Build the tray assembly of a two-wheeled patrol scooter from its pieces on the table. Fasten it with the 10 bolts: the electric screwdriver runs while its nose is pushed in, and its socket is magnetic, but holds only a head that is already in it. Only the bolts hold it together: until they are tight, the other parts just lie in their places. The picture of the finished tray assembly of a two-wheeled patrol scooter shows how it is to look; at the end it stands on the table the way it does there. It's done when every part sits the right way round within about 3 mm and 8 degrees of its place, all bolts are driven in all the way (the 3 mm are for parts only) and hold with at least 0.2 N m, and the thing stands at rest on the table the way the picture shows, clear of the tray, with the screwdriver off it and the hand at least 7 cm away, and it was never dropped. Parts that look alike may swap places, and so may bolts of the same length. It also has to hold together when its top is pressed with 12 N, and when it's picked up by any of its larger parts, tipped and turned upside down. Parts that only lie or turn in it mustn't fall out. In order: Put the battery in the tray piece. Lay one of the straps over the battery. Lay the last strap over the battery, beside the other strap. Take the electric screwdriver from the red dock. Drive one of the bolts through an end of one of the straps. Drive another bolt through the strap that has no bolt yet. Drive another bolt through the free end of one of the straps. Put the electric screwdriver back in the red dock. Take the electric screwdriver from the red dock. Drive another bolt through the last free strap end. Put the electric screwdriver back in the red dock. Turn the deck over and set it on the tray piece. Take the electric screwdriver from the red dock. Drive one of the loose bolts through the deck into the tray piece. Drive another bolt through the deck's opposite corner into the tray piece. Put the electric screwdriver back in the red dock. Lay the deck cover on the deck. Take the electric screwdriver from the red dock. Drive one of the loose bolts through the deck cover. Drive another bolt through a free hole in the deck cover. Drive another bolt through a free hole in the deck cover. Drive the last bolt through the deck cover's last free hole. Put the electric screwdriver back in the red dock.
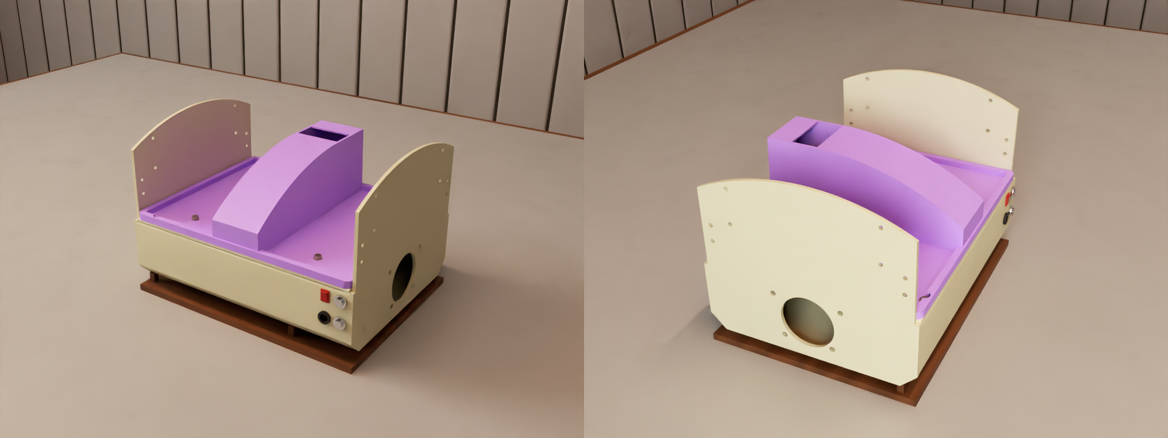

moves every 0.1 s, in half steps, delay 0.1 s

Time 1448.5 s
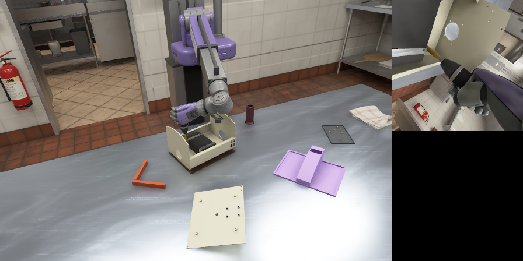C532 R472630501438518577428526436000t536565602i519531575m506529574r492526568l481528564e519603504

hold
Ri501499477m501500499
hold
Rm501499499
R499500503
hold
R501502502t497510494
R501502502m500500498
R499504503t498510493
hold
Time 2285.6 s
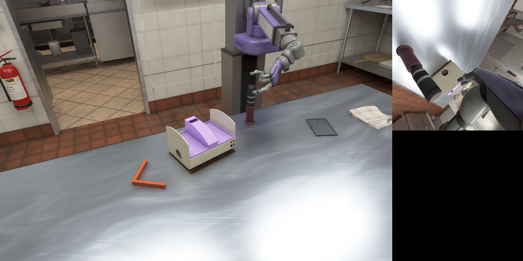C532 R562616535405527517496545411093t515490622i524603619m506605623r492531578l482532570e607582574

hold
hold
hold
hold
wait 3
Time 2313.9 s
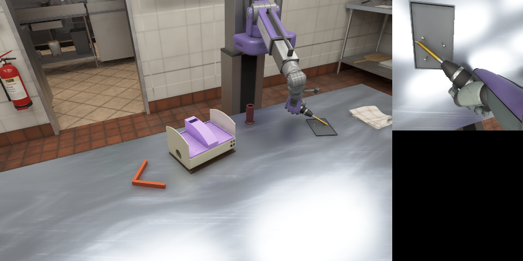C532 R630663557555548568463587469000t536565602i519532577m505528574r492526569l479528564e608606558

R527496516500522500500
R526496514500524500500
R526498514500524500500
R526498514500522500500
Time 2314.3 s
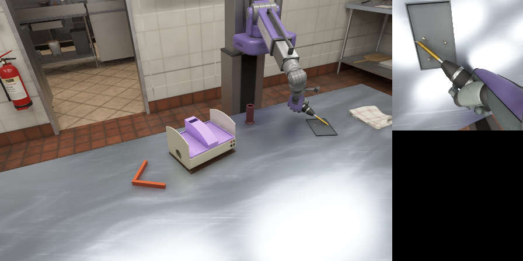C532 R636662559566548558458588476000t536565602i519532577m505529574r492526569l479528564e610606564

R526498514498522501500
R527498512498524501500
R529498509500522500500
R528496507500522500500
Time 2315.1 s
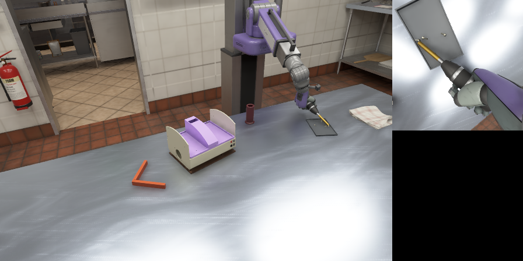C532 R648662562581548534453587490000t536565602i519532577m506529574r492526569l479528564e616605575

R528496503500522500500
R528496501498524501500
R528498501498524501500
R527498497500522500500
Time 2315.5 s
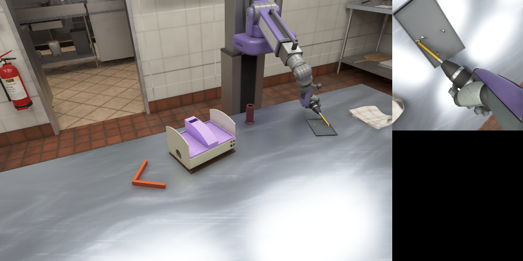C532 R654662562585548521452588498000t536565602i519532577m506529574r492526569l479528564e619605579

R523496494500518500500l504501494
R514496485m499500497
R504498475498504501500t498507496
R498498469
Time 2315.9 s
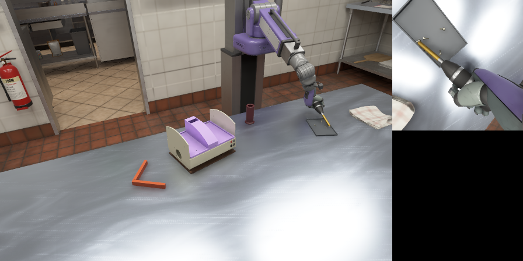C532 R658662558587547514452588502000t536565602i519532577m505529574r492526569l479528564e622605578

R497498467
R498496469
R498496469
R498496469
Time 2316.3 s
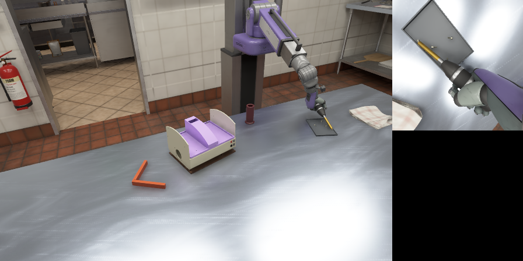C532 R657662552587547514452588502000t536565602i519532577m505529574r492526569l479528564e622606572

R498496469t498507495
R500498475
R500498481m501499498
hold
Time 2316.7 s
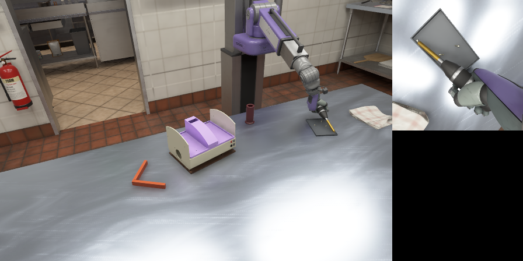C532 R658662546587547514452588502000t536565602i519532577m505529574r492526569l479528564e622606566

hold
hold
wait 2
Rm500500498
hold
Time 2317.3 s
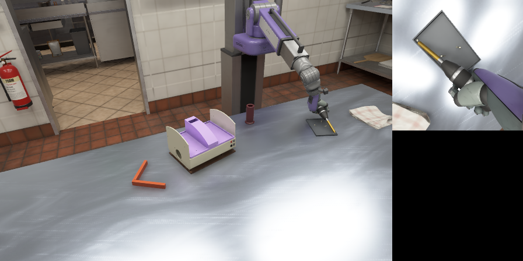C532 R658662546587547513452588502000t536565602i519532577m506528574r492526569l479528564e622606566

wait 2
R497498499m499501497
R498498494
R498496494
R497496497
hold
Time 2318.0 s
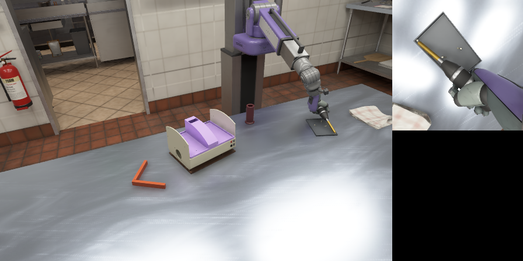C532 R657662545587547513452588502000t536565602i519532577m505529574r492526569l479528564e622606565

hold
hold
Rm501500498
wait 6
R500496500
hold
hold
R499496498501502496500m499499498
R499494498501504491500
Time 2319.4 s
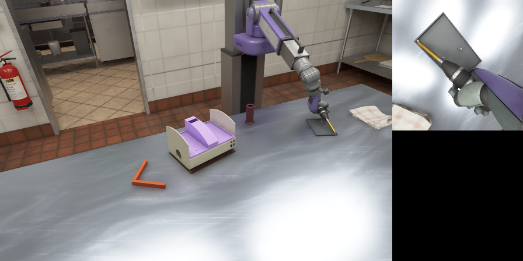C532 R658662545588546513453588502000t536565602i519532577m506529574r492526569l479528564e622606565

R499492498502506487500
R502492499503508484500
R503490497503510478500l504501495
R503488497506512473500
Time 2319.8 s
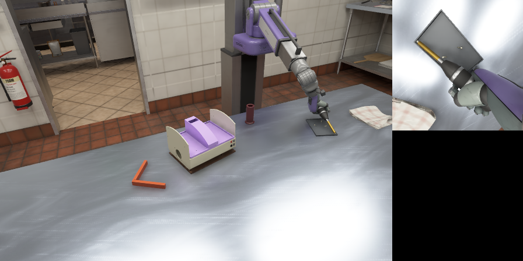C532 R658661544593536509464593507000t536565602i519532577m505528574r492526569l479528564e618608565

R501486497506512468500m501500497
R501486497506512468500
R501486496504514469500
R501484496506514468500
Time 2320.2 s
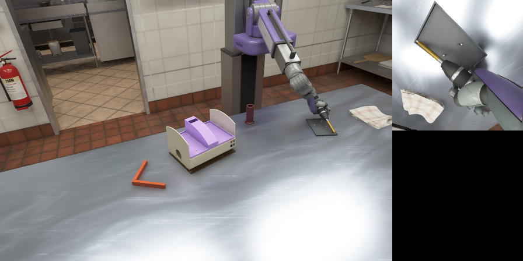C532 R659657543599515501485598513000t536565602i519532577m506529574r492526569l479528564e611613566

R499486498506512468500
R499486496506512468500
R497486497506514468500m500501498
R497486497506514468500
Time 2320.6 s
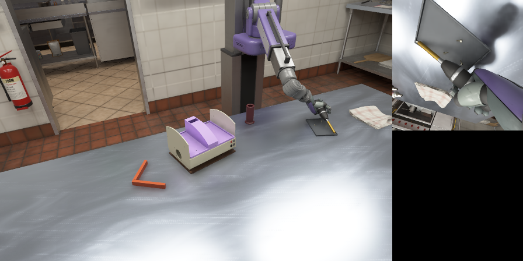C532 R659654542599492492509598517000t536565602i519532577m506529574r492526569l479528564e606619568

R496486495506514468500t498507496
R496488493505512471500
R496492495504508480500
hold
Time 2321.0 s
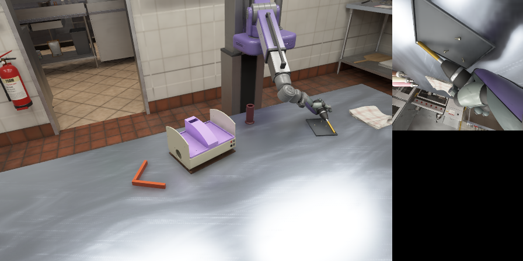C532 R658652540595474483529594519000t536565602i519532577m506529574r492526569l479528564e603626569

hold
hold
hold
Rm499500497
hold
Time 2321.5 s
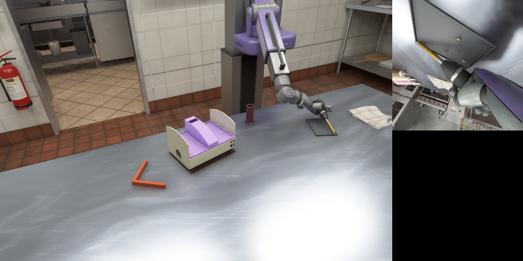C532 R658652540595473483530593519000t536565602i519532577m506529574r492526569l479528564e603626570

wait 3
Ri501498475
Rm501499498
R499496503
R497494505
R494492508i500498475
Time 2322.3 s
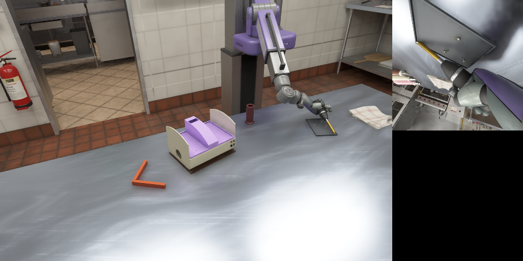C532 R658651540595473483530593519000t536565602i520532577m506528574r492526569l479528564e603626570

R494492513
R496494512
R497496510m500500498
R499496504
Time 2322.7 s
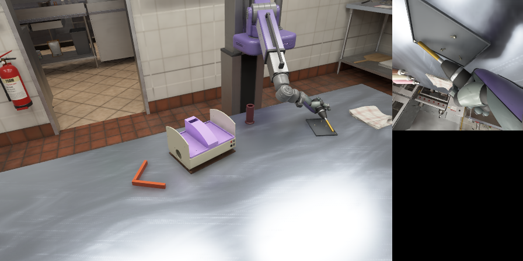C532 R658651542595473483530593519000t536565602i519532577m506528574r492526569l479528564e602625572

hold
hold
Ri499498475
Rm500501497
hold
hold
hold
hold
Rm499500498
hold
Ri500498475
hold
hold
hold
Rm501500498
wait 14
Rm499500498
hold
hold
Rt499507495
hold
hold
Rm501499498
Rt498507496
hold
hold
hold
hold
Rm500500497
hold
hold
hold
Rm500501498
hold
hold
hold
hold
hold
hold
hold
Rt497508496m499500497
hold
hold
Rt498508495
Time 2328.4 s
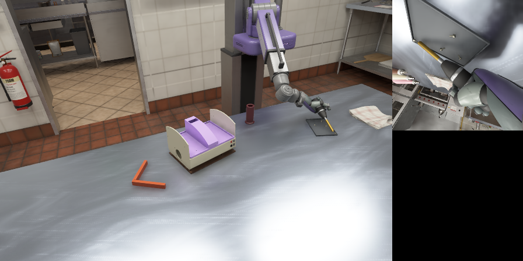C532 R658651543595473483530593520000t536565603i519532577m505529574r492526568l479528564e602625572

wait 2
R499496503
R499494503m501500498
R498490501
R498486501499500503500
R496482501499498504500
R495484504498494507500
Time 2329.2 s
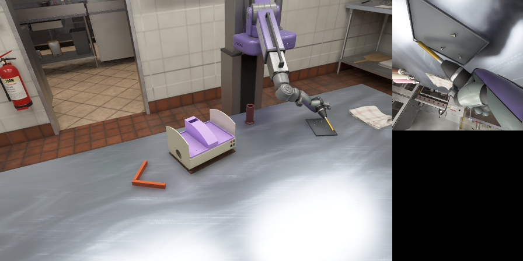C532 R657649543595473483530594519000t536565603i519532577m506529574r492526569l479528564e602623572

R493488504496492508500t498508494
R493494504495490510500
R491498505494488513500
R491504503492488513500
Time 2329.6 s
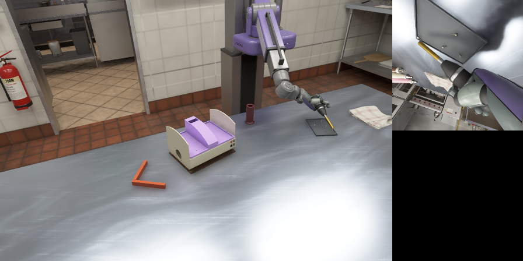C532 R656647544597479489523595519000t536566602i519532577m506529574r492526569l479528564e601619570

R489506504492486515500
R489506506494486515500
R489504506494486515500t498507496
R489504504494488513500
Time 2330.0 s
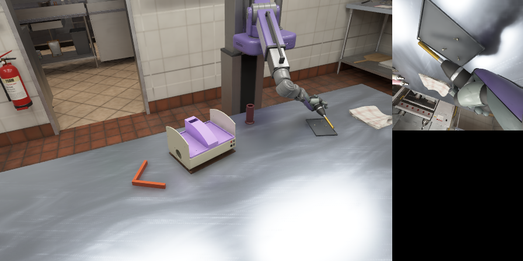C532 R654649545599487499513598517000t536566601i519532577m506529574r492526569l479528564e601617567

R489504504494488513500
R489504504492486515500m499499498
R489504504492486515500
R489504504492488515500
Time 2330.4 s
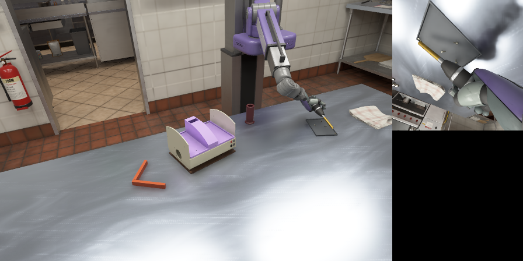C532 R652651546600497508502599513000t536565602i519532577m505529574r492526568l479528564e601615565

R488504502494488515500t498507496
R488504502494486513500
R486504503492486515500
R484504501491484518500m501500497
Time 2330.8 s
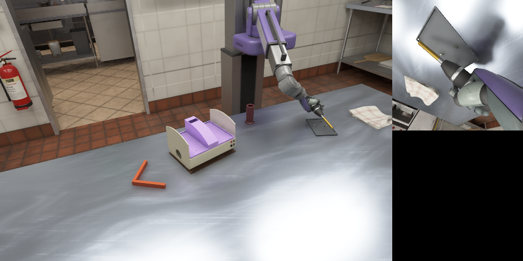C532 R650653546598506517492599509000t536565602i519532577m505528574r492526568l479528564e602612562

R481506500490480520500
R481510500491478522500
R482512502490480520500
R485512501491486516500m500501498
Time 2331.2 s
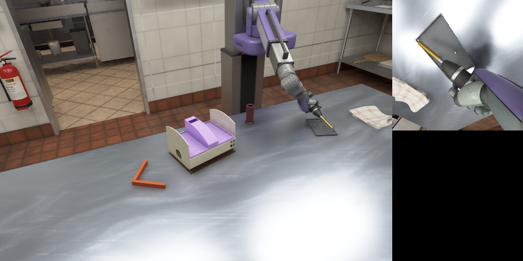C532 R646655547593520529478598501000t536565602i519532577m506528574r492526568l479528564e604609559

R492508501493492511500
R496504501
R498500501499498503500
hold
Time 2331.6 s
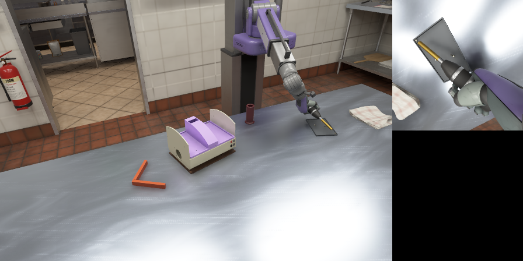C532 R644658547590527533473596497000t536565602i519532577m506529574r492526568l479528564e604609559

R498496501
hold
hold
hold
hold
hold
Rm500500497
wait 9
Rm499499498
Rt498507496
hold
hold
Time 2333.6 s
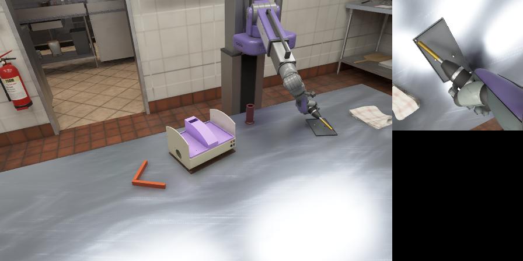C532 R644658547590527534473596497000t536565601i519532577m506529574r492526569l479529565e604609558

hold
Rt498507495m501500498
hold
hold
Rl504502496
hold
Rt498506496
Rm500501497
Rl504501495
hold
hold
hold
hold
Rt498506497
hold
hold
hold
Rm500500498
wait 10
Rm499499498
hold
Rl504500495
hold
Rm500500497
hold
Rm501500497l504501495
hold
hold
hold
R501496502
R507492508499506504500l504502495
R518488517501514508500
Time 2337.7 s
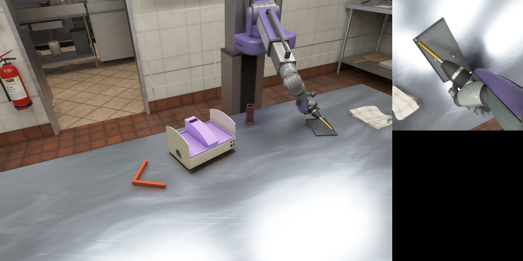C532 R645657547590527533472596498000t536565602i519532577m506528574r492526568l480528564e605608559

R536484530502524512500m500501498
R553482539504534518500
R569482546506546523500
R575486546506552525500t499507496
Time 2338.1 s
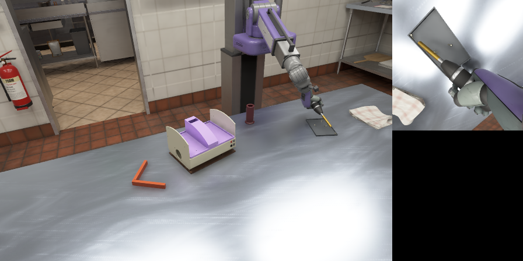C532 R655655553592537513462592508000t536565602i519532577m506529574r492526568l480528564e616602572

R578490543506554525500
R577496535507554527500
R573502528507554527500
R569506523506554525500t498507495
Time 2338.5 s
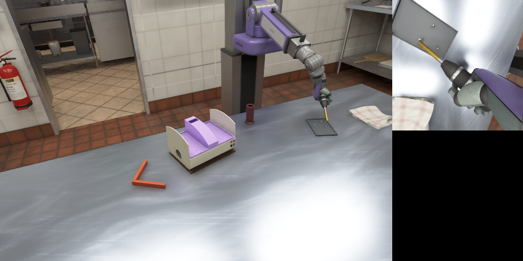C532 R670655559583553482453583529000t537565602i519532577m506529574r492526568l480528564e635597586

R558510516506548523500
R544512511506538519500
R527512506505524513500m500500497
R514510504503514508500
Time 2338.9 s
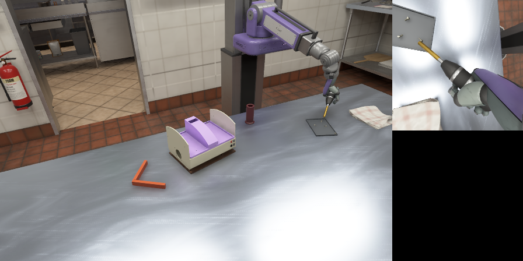C532 R680658561568564464453576545000t536565601i519532577m506529574r492526568l480528564e649597591

R504506501
hold
Rl504501496
hold
R498496501501500502500
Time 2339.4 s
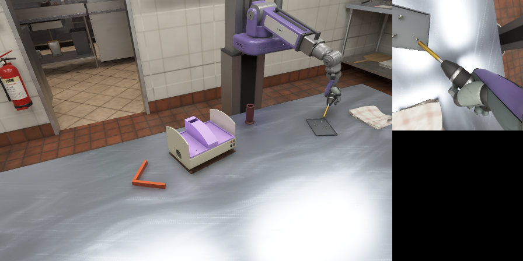C532 R680659561566564462454575547000t536565601i519532577m506529574r492526568l480528564e651598591

Rm500499498
hold
Rt497507496
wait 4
Rm500500497
hold
Rl504502495
hold
hold
Rt498507496
Rr501503485
hold
Rm500501498
Rr500503485
hold
hold
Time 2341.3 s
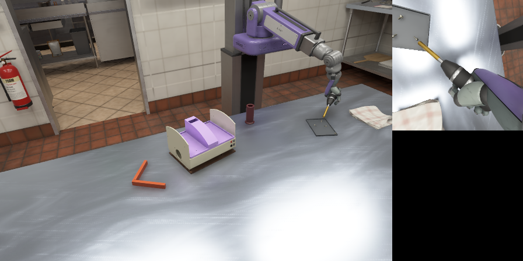C532 R681659561566565462453575547000t536565602i519532577m505529574r491526568l480528564e651598591

Rl504501495
hold
Rm500500497
hold
hold
hold
hold
hold
hold
Rm500499498
hold
Rr499503485
hold
hold
hold
Rm500500497r500503485
hold
hold
hold
Rl504500496
hold
Rt499507495
hold
hold
hold
Rt498507496r501503485l504501495
hold
hold
Rl504502496
Rm500501498r500503485
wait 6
Rt497508496
Rm501500497
hold
Rl504501495
hold
R494500502r499503485
R487506500500498500500m500499498
R485512499500496500500
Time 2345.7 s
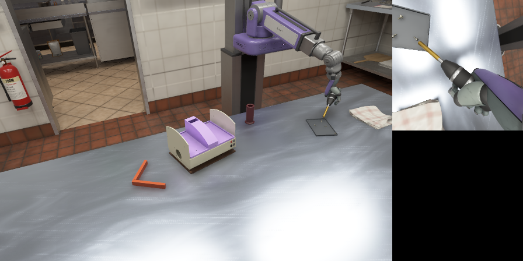C532 R680660561566565462453575547000t536565603i519532576m506529574r491526568l480528564e650599591

R485514499501496502500m499499498
R489512498r500503485
R490506497499498503500
R492502494m500500497
